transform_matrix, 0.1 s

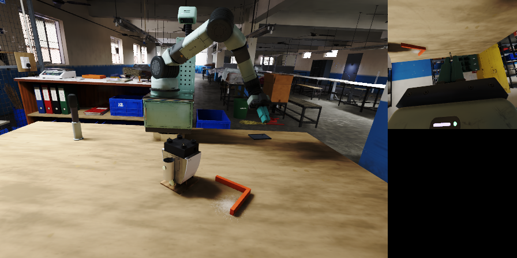R 227 455 184, 73 18 -66, -24 97 0, 6. Camera 1076 125 413, -95 1 -32, 0 100 4
matrix: -0.643 -0.240 0.727 0.227 -0.157 0.971 0.182 0.455 -0.749 0.003 -0.662 0.184; gripper: 0.006

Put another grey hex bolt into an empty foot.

matrix: -0.545 -0.360 0.757 0.266 -0.209 0.933 0.293 0.429 -0.812 0.001 -0.583 0.199; gripper: 0.003
